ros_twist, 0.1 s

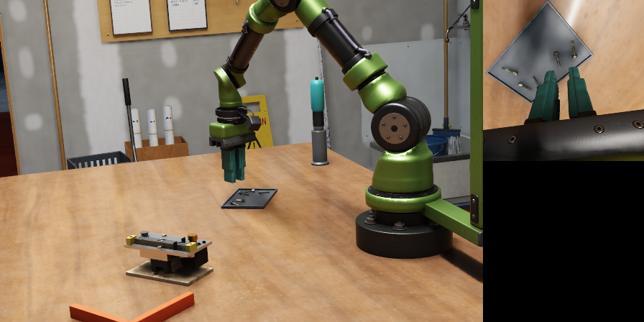R 218 -392 65, 2 -4 -100, 87 49 -1, 16. Camera 561 1185 455, -22 -95 -22, -97 24 -7

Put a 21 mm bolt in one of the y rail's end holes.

twist: {linear: {x: -0.008, y: -0.017, z: -0.005}, angular: {x: 0.05, y: -0.01, z: -0.03}}
gripper: {position: 0.016}
